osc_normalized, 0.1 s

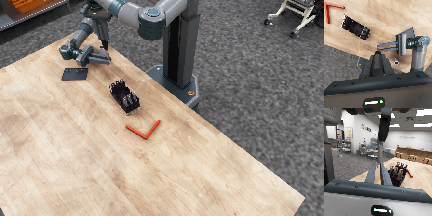R 518 32 149, -50 86 0, 86 50 0, 17. L 514 36 307, -1 0 -100, 50 -87 0, 29. Base. Camera 1005 968 1083, -41 -42 -81, -72 70 0

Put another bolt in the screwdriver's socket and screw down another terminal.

[0.012, -0.022, 0.005, 0.000, 0.000, 0.000, 0.68, 0.000, 0.000, 0.000, 0.000, 0.000, 0.000, 1.00, 0.000, 0.000, 0.000]
